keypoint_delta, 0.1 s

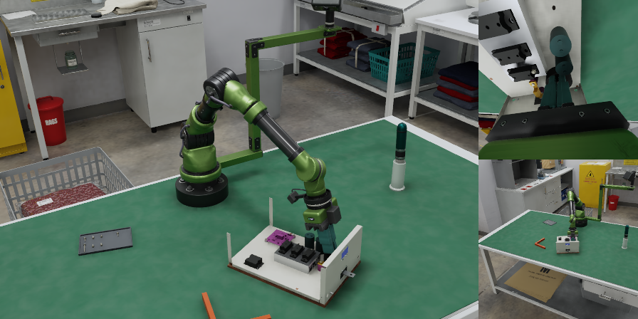R 197 850 1136, 22 96 -15, 59 0 81, 5. Camera 905, -2 46 89, 100 4 0

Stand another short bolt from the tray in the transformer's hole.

R500500500492500489508500512
